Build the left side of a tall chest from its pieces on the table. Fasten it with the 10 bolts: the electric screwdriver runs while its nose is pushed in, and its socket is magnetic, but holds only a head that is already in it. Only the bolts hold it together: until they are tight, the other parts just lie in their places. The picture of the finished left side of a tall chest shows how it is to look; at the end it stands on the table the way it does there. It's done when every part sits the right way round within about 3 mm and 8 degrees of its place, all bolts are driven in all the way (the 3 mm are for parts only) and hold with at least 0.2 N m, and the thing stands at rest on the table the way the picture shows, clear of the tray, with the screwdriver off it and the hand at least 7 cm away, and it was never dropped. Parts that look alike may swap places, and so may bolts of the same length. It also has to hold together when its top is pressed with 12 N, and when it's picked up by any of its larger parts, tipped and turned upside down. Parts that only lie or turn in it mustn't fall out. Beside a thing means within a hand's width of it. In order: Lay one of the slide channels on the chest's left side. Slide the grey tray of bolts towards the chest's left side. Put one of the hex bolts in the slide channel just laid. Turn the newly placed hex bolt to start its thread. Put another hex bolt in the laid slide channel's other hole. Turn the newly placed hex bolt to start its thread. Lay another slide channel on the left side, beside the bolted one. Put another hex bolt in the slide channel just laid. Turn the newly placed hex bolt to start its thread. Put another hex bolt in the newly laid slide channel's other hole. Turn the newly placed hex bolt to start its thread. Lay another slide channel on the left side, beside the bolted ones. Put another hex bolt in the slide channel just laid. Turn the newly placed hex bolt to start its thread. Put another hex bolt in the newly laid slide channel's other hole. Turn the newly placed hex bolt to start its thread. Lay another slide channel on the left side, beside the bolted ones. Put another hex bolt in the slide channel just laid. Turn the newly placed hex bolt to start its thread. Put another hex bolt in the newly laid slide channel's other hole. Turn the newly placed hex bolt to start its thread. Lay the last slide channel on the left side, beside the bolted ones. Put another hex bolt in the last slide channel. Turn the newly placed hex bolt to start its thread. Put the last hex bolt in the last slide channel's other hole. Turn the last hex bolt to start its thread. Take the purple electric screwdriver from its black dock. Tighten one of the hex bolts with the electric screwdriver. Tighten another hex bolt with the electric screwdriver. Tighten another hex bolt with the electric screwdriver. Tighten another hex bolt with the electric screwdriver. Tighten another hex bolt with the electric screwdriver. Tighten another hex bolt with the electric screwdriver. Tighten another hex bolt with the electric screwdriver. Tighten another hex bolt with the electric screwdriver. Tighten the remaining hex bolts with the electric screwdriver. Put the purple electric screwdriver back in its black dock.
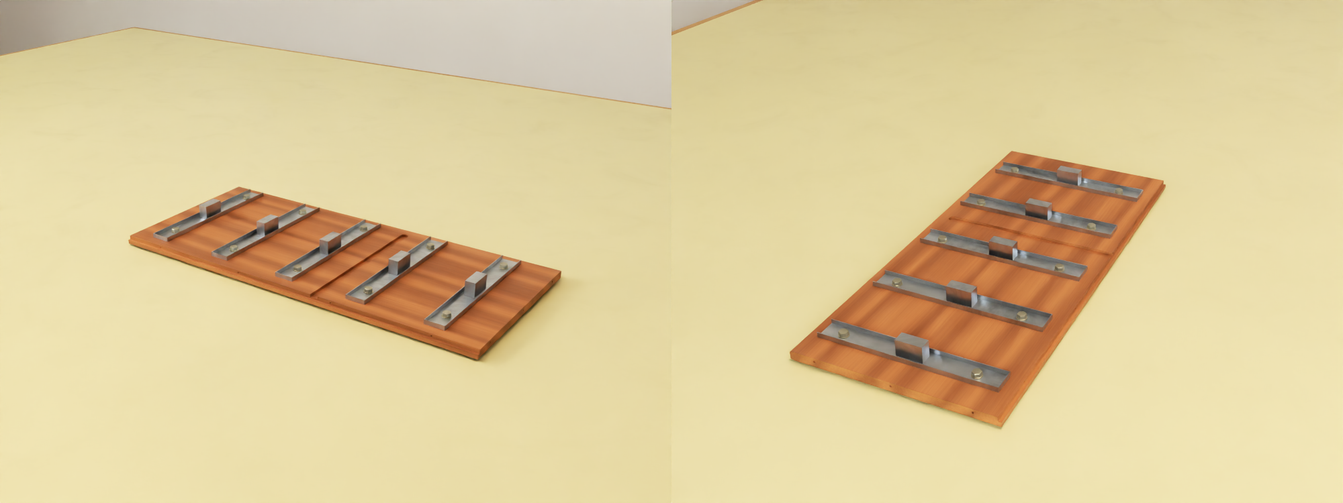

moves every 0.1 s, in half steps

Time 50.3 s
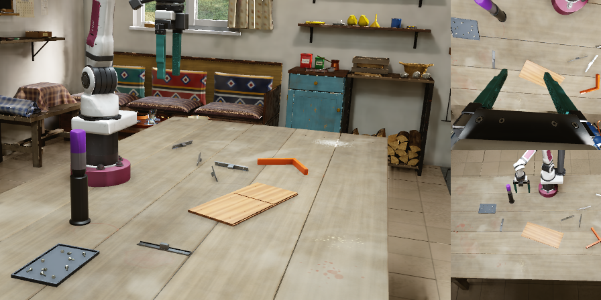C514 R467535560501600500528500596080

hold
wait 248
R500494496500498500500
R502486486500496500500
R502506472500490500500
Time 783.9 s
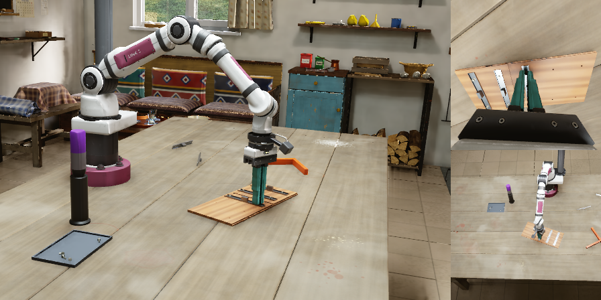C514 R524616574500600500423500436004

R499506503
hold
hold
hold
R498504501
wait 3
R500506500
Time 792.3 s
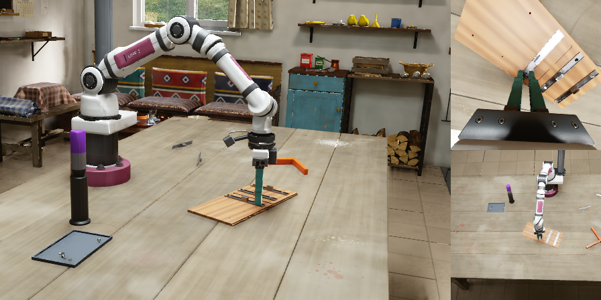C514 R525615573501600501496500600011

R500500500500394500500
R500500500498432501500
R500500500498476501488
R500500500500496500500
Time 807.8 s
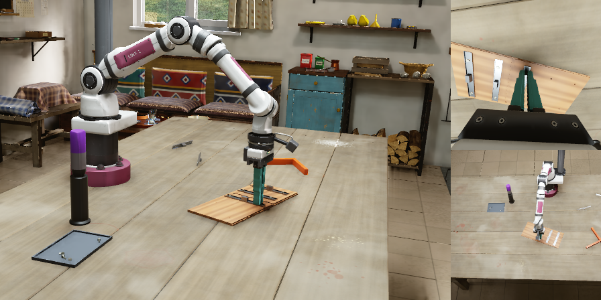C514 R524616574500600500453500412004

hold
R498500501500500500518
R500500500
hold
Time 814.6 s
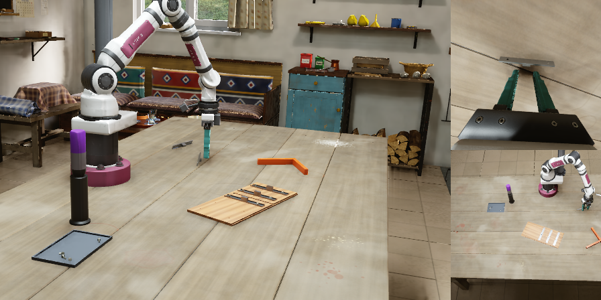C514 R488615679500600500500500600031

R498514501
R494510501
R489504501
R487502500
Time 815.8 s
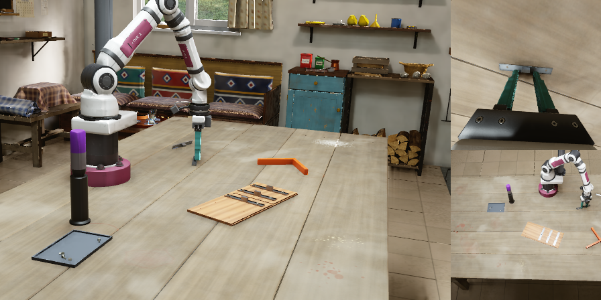C514 R480616679500600500500500600031

R487500500
hold
R498500501
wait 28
R500502500500500500495
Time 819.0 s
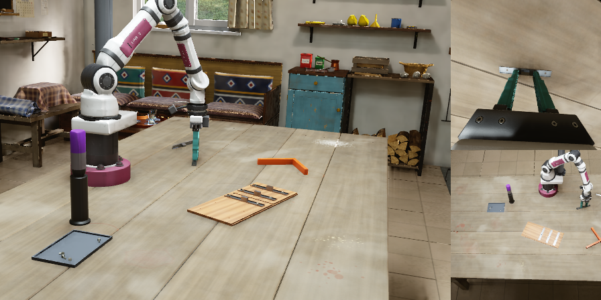C514 R479616679500600500500500600031

R499504498500502500500
R498506496500504500500
R499506498
R500504500
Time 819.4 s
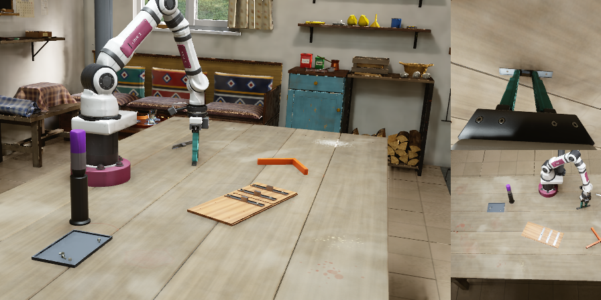C514 R479617679500600500502500600026

R500504500
R500506500
R500506500
R500500500
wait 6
R500498500
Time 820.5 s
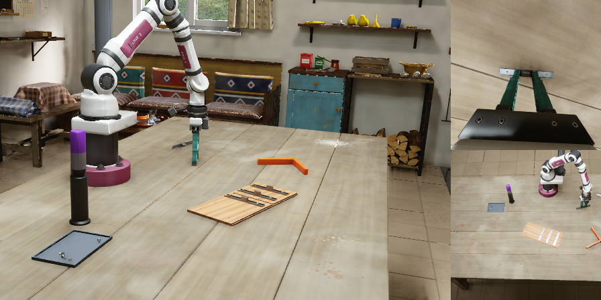C514 R479618679500600500502500600026

R500496500500500500473
hold
hold
hold
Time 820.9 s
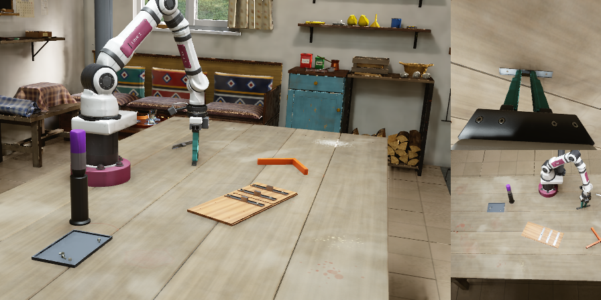C514 R479617679500600500502500600017

hold
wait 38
R501494497
R504472494
R513456487500498500500
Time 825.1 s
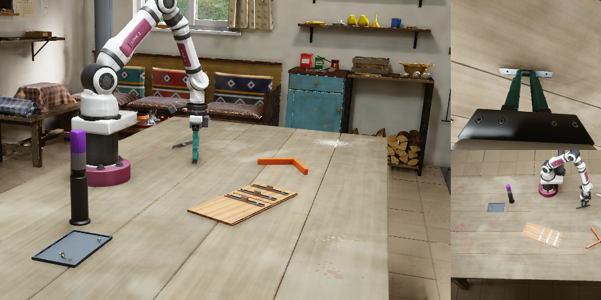C514 R479615679500600501502499600017

R532456466500492500500
R550462448498488501500
R559472434498486501500
R563480425497482499500
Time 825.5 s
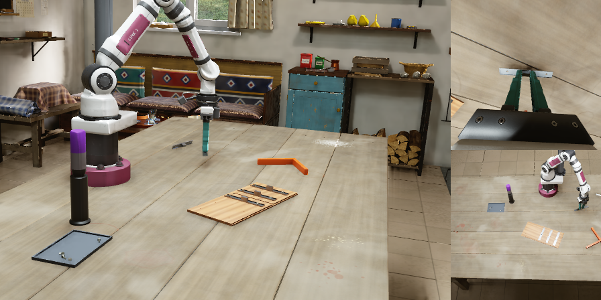C514 R488606668499600502494498600017

R560484420498478496500
R554486417499478498500
R547492411497476499500
R541496408496474497500
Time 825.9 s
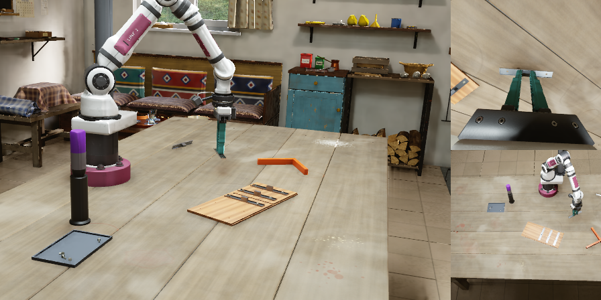C514 R500603650499600502477498597017

R533496405497474499500
R525496404497474499500
R518496403497474499500
R511498402497472499500
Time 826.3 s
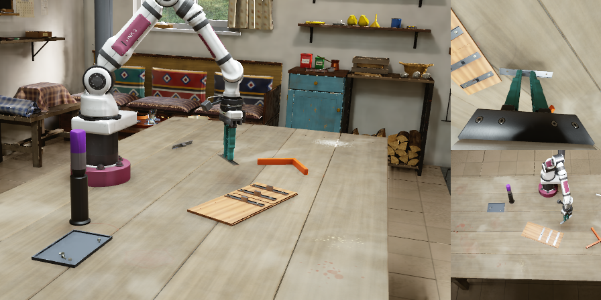C514 R506602630500600502458498591017

R506500401497472499500
R504500402497474499500
R501502401497474499500
R500506399496474500500
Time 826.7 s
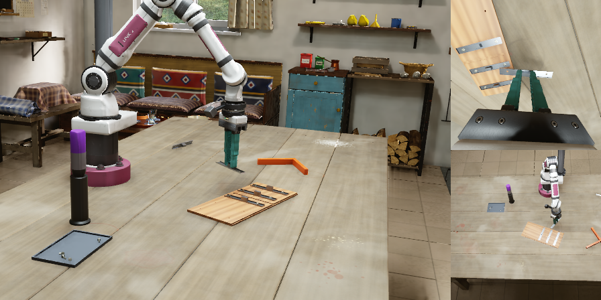C514 R507602608500600502441498580017

R500510399496474500500
R503514400497476499500
R508516400497478499500
R509516403497480499500
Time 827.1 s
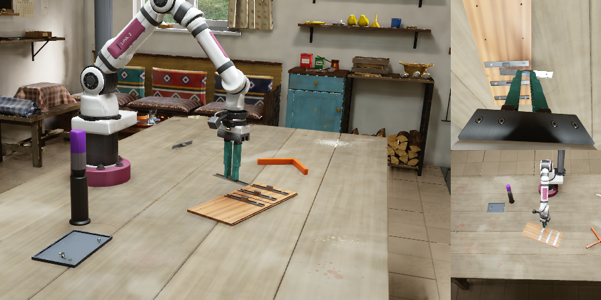C514 R507605587500600502427499568017

R509516412497484499500
R507518425497488499500
R504526446497490499500
R504528469497494499500
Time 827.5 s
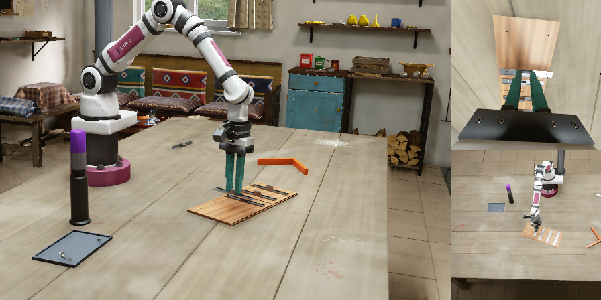C514 R509609571500600502420499561017

R502518486
hold
hold
hold
hold
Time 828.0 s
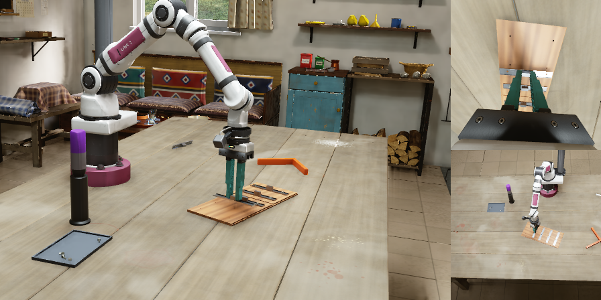C514 R509611569500600501420500560017

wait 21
R496506497
R492510493500502500500
R491512491
R492512493498502501500
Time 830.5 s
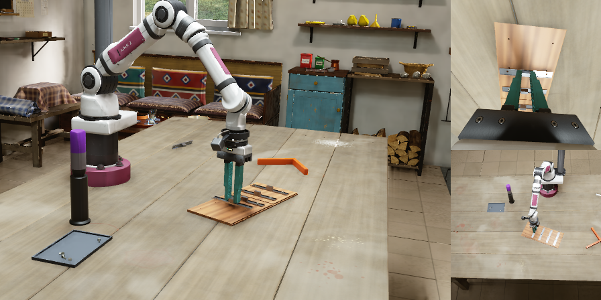C514 R508613568500600501420500561017

R496510496
R499508498
R500506500
R501504502
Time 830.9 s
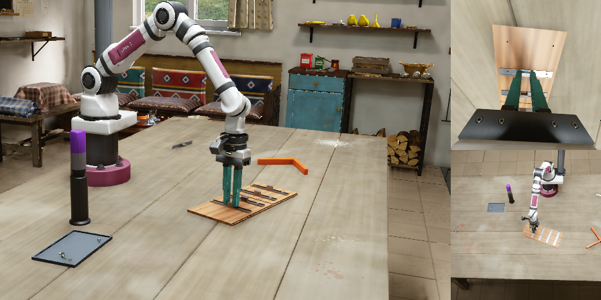C514 R507615567500600500421500561017

hold
R500502500
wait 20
R500500500
hold
R497502499500502500500
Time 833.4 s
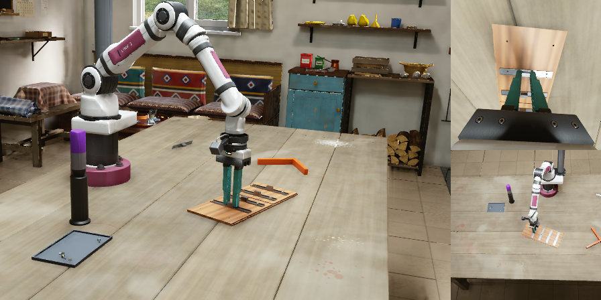C514 R507615567500600500421500561017

hold
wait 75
R500502500500500500515
R500502500500500500510
hold
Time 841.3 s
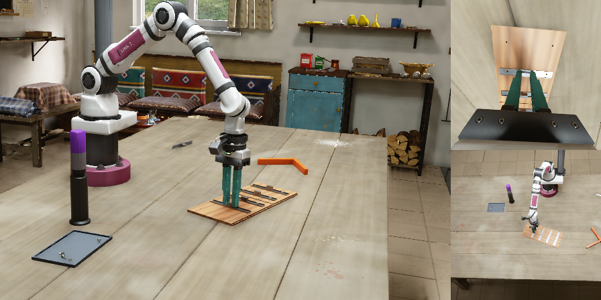C514 R507615567500600500421500562021

hold
R500498500
R496482496500506500500
R487464488500516500500
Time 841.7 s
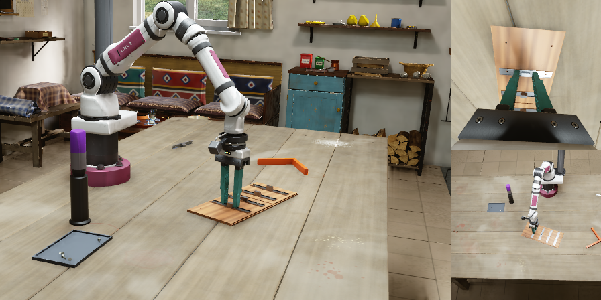C514 R506614567500600500422500563027

R467462470500538500500
R445472449499560503500
R434482441499574503500
R430486441497584504496
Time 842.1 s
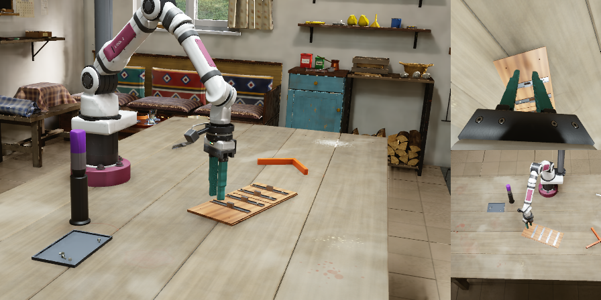C514 R496607557500600500454500589027

R433490442497590504500
R438492444497590504500
R442494447497588504500
R443498450496588504500
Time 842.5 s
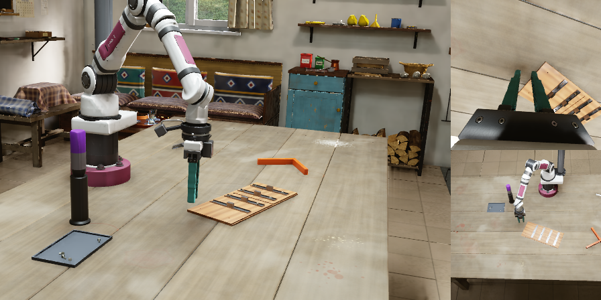C514 R482605545498600500519501598023

R448500455496590504500
R451498456495590503500
R449498456495590503500
R449500456496588504500
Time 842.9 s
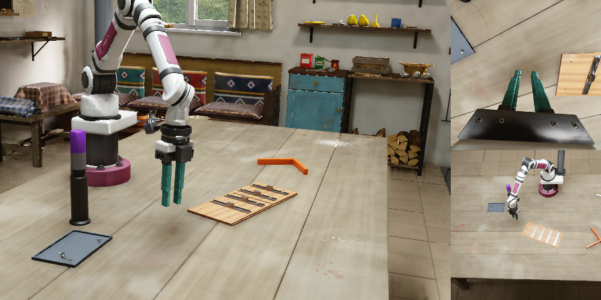C514 R470605535496600499577504564023

R450500458496588504500
R450498458495588503500
R451498457493588504500
R451498457493588504500
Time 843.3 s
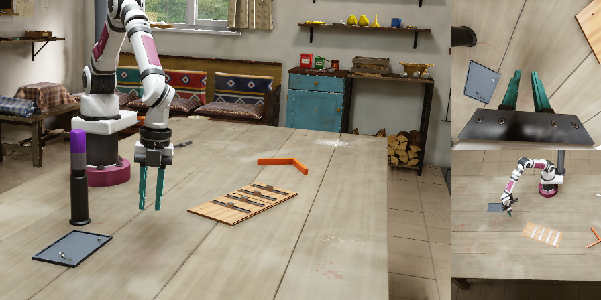C514 R459605526493600500600507502023

R449500456493588504500
R449502456493588504500
R450504454493588504500
R447506453494588505500
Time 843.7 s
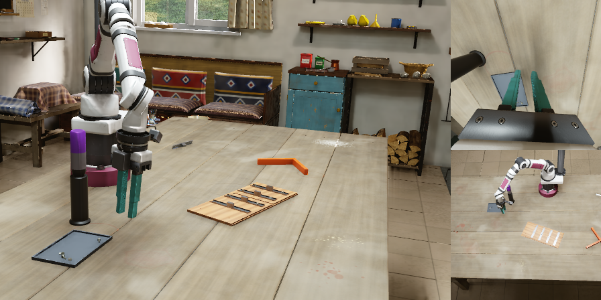C514 R449605518491600500583507445023

R444504452492588506500
R443506450491586505500
R440510448491586505500
R435514443492586506500
